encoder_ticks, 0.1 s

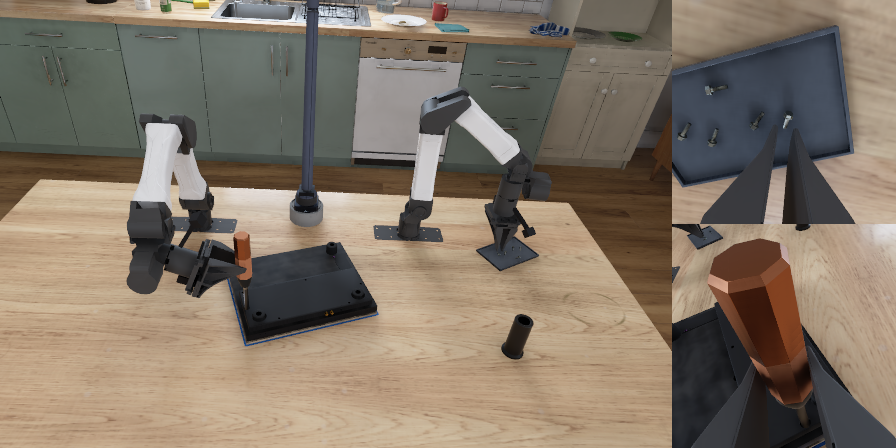R joints 1 24 98 58 22 90, 422 -117 172, -2 93 -37, 100 2 1, 31. L joints -82 -1 128 53 90 101, 140 544 27, 1 0 -100, 4 -100 0, 11. Camera 1206 47 850, -81 3 -58, 0 100 5
2064,2316,3168,2703,2298,3074,31,1116,2031,3506,2656,3067,3192,11

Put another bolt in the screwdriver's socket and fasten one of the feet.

2064,2316,3168,2703,2298,3074,21,1116,2031,3506,2656,3067,3192,11
